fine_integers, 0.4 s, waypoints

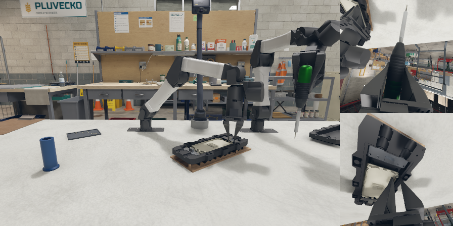R 334 79 55, 24 -8 -97, 30 95 0, 17. L 405 273 253, 60 -57 -57, 69 73 0, 35. Camera 1019 -143 312, -97 -3 -22, -3 100 0
33374,7932,5462,4382,28561,-606,1689,40530,27344,25255,8147,20516,-4310,3517

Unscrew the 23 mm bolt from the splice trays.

33580,8061,5282,8773,27539,-1178,1689,40537,27332,25249,8154,20516,-4319,2494
